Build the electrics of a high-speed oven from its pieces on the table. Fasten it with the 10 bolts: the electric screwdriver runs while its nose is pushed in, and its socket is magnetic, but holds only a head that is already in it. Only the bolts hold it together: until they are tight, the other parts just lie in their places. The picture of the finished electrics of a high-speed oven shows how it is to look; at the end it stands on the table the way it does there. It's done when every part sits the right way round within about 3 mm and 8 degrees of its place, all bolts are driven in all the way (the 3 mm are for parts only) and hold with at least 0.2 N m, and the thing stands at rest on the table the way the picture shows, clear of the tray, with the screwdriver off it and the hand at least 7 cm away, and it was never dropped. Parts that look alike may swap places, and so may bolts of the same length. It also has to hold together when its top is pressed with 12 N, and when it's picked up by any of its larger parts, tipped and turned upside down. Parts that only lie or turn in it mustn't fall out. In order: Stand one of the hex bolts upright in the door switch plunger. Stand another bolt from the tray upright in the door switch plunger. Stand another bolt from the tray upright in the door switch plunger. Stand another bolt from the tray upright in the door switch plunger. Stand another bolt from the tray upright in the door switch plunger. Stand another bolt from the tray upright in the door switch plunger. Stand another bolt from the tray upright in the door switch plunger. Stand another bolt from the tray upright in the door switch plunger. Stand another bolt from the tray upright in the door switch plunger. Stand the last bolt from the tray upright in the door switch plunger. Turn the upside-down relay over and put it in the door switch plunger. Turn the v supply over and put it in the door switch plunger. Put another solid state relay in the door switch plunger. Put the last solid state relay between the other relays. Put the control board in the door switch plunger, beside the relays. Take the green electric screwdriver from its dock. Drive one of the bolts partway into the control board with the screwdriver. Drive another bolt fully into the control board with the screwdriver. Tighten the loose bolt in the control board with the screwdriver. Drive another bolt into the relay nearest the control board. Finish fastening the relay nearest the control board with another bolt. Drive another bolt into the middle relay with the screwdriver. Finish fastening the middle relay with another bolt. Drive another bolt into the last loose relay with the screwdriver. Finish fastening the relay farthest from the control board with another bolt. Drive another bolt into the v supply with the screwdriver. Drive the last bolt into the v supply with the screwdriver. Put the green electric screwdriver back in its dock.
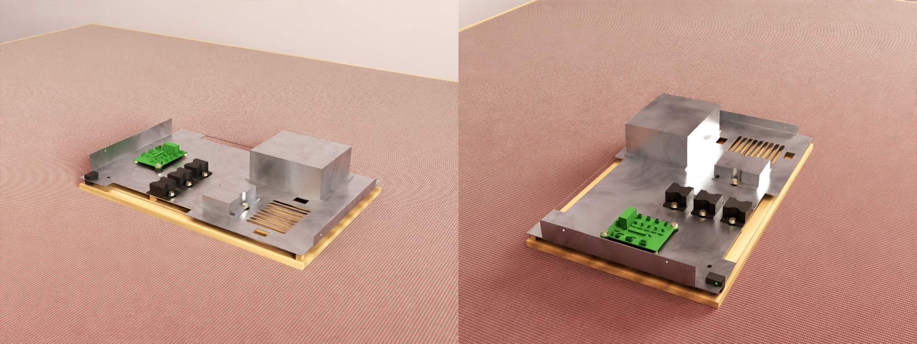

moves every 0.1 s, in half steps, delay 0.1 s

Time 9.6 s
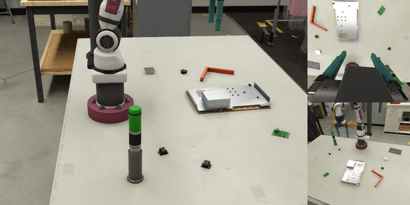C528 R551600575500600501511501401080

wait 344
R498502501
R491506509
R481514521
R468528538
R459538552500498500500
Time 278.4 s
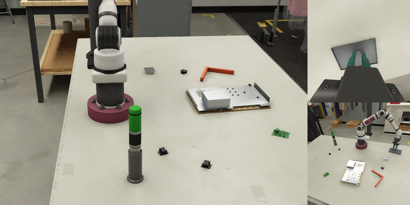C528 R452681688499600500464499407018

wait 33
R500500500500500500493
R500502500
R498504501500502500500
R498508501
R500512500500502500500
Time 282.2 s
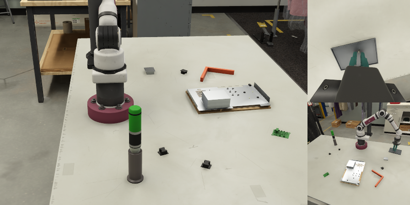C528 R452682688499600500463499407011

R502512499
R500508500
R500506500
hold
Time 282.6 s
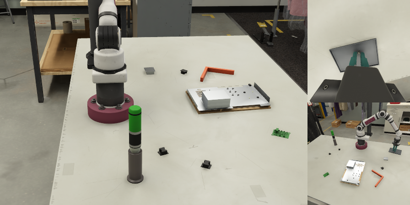C528 R452683688499600500463499407011

hold
R500502500500500500496
hold
R500502500500500500496
R499502498500500500497
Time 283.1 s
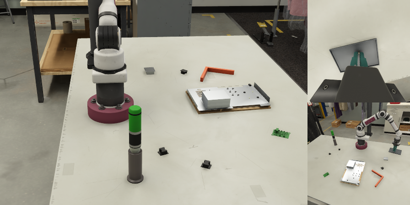C528 R452683688500600500463500407007

hold
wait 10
R500498500
R500492500
R504482498
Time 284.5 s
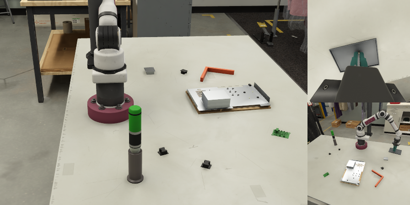C528 R452683688500600500463500407006

R508474494
R521472485497500504500
R538472472497502508500
R552476461496502513500
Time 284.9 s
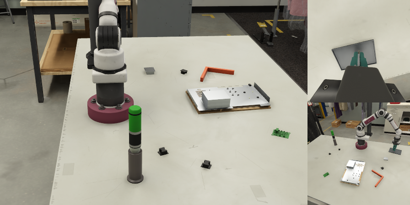C528 R456678686497600499463498407006

R564478454494502519500
R569482450493502521500
R571484449495502521500
R573486450497502521500
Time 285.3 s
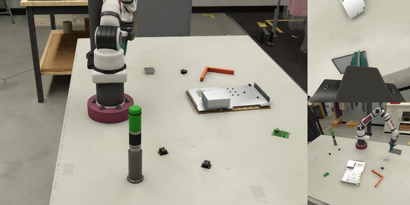C528 R469673676483598497462490408006

R576488451498502523500
R579490452500502522500
R581492453501502524500
R582494454503502523500
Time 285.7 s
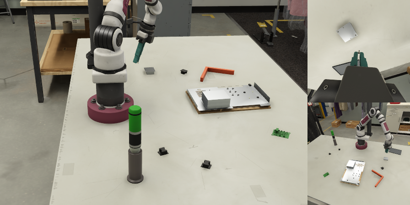C528 R488670664463593498463484409006

R588498456504502522500
R588500456506502521500
R589500455509502522500
R588502453513502521500
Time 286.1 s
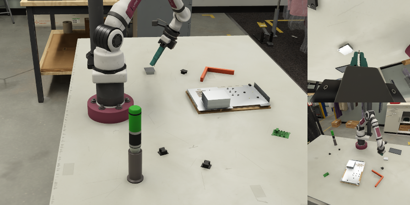C528 R505669656449586504464483408006

R587504450513502518500
R582506445513502518500
R577508444515502517500
R572508439517502516500
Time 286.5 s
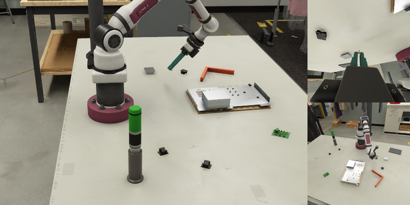C528 R523670645437577514464487407006

R567508433519502515500
R561510429517502512500
R556510429514500511500
R548512436510500506500
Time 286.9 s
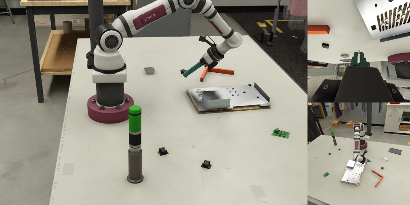C528 R539671629429566525464497407006

R540514446
R528516462500500500500
R517516476
R509514487
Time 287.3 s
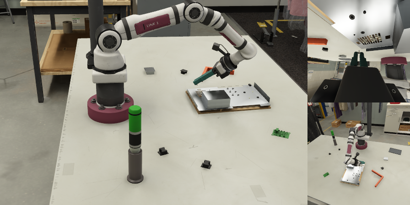C528 R545674620428564527463499407006

R504512494
hold
hold
hold
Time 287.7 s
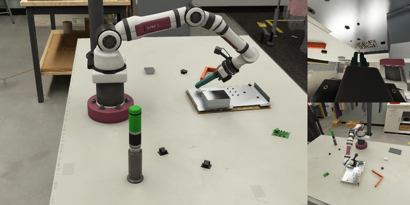C528 R546676619429565527464499407006

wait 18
R500502500
hold
R502504499
R502506499
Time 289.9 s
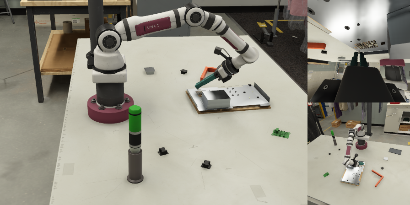C528 R546676619429565527464499407006

R502506499
R502504499
R502504499
hold
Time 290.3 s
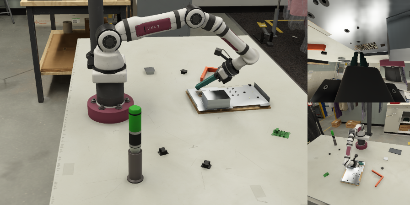C528 R546677619429565527464498407006

hold
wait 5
R502502499
R502506499
R502508499
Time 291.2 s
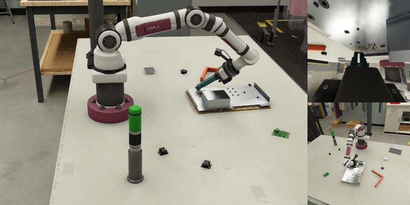C528 R546678619429565527464499407006

R502506499
R503504501
R503502501
hold
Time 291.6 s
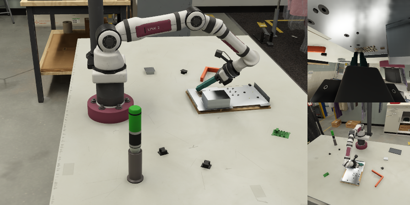C528 R547679619428565527464498407006

hold
hold
hold
hold
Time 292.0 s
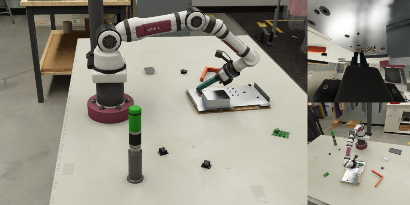C528 R547679619429565527464499407006

R500500500500500500506
hold
hold
hold
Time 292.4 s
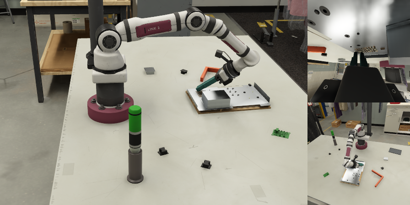C528 R547679619429565527464499407012

hold
hold
hold
hold
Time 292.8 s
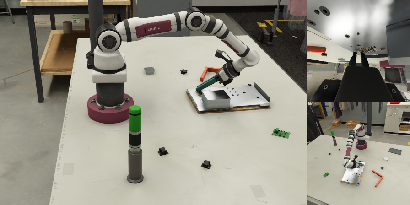C528 R547679619429565527464499407012

hold
hold
hold
hold
hold
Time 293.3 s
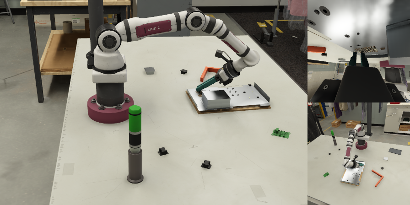C528 R547679619429565527464499407012

hold
hold
hold
hold
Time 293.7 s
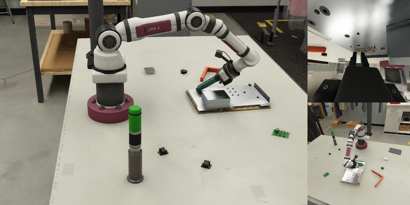C528 R547679619429565527464499407012

hold
hold
hold
hold
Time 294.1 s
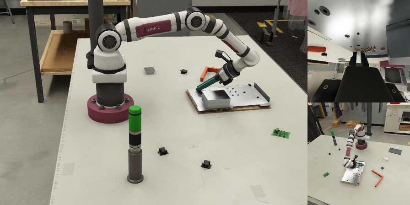C528 R547679619429565527464499407012

hold
hold
hold
hold
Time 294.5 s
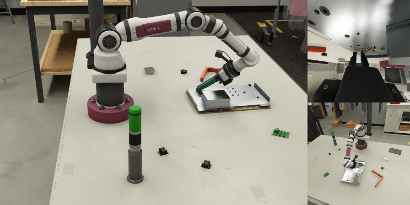C528 R547679619429565527464499407012

hold
hold
hold
hold
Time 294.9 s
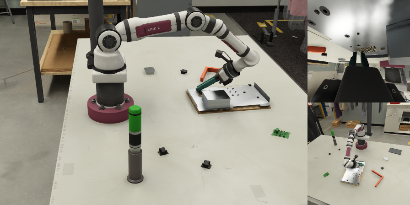C528 R547679619429565527464499407012

hold
hold
hold
hold
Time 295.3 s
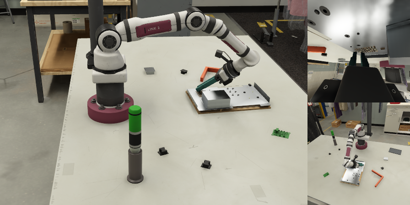C528 R547679619429565527464499407012

hold
hold
hold
hold
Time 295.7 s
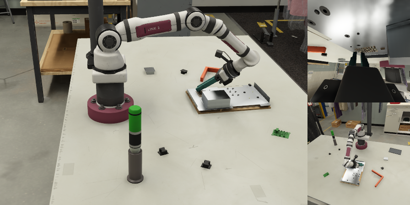C528 R547679619429565527464499407012

hold
hold
hold
hold
hold
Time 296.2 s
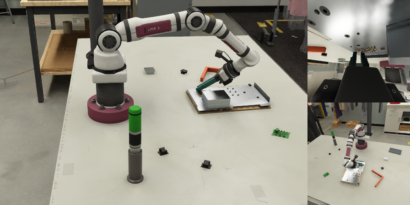C528 R547679619429565527464499407012

hold
hold
hold
hold
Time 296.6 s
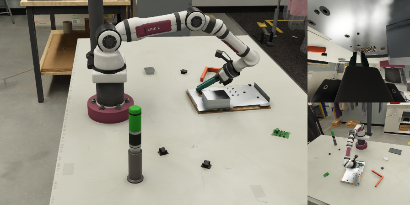C528 R547679619429565527464499407012

hold
hold
hold
hold
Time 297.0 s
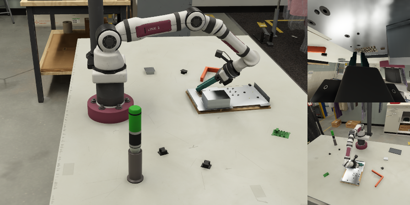C528 R547679619429565527464499407012

hold
hold
hold
hold
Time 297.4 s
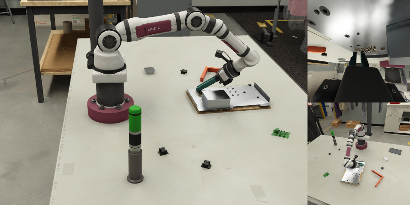C528 R547679619429565527464499407012

hold
hold
hold
hold
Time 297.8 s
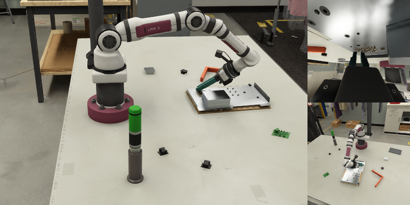C528 R547679619429565527464499407012

hold
hold
hold
hold
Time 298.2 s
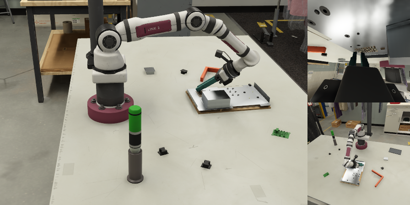C528 R547679619429565527464499407012

hold
hold
hold
hold
